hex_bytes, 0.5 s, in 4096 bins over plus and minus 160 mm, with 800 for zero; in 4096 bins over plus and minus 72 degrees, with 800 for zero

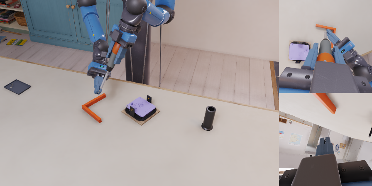R -177 688 879, 1 43 -90, 86 45 22, 2. L -102 537 896, -41 89 -19, -68 -16 72, 37. Base. Camera 807, 0 62 78, 100 0 0

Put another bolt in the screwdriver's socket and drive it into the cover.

800800800800800800F848038118787FA7FA80CB6C800800800
